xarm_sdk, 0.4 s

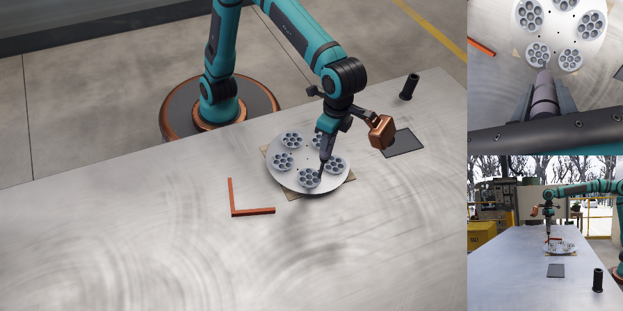R 660 336 207, 2 2 -100, -80 59 -1, 32. Base. Camera 1384 87 1046, -63 -1 -78, -2 100 0
arm.set_servo_cartesian([659.5, 336.2, 206.6, -179.6, 1.5, -126.4])
arm.set_gripper_position(250)
base.move(0.0, 0.0, 0.0)

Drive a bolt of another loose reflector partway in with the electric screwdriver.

arm.set_servo_cartesian([659.5, 336.2, 203.3, -179.7, 1.4, -126.4])
arm.set_gripper_position(5)
base.move(0.0, -0.1, 0.0)
